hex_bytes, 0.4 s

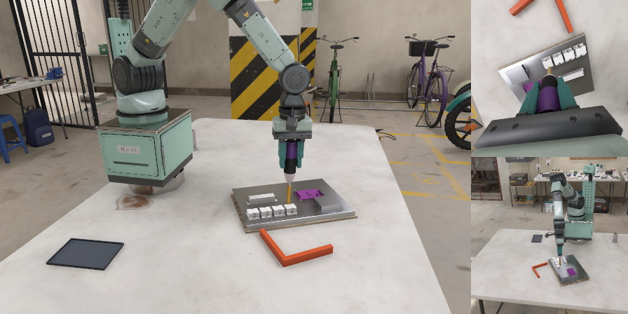R 138 345 808, 0 100 0, -100 0 -1, 33. Camera 1271, -1 37 93, 100 2 0

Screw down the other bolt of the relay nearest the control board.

7AB8007BF800800800FE1
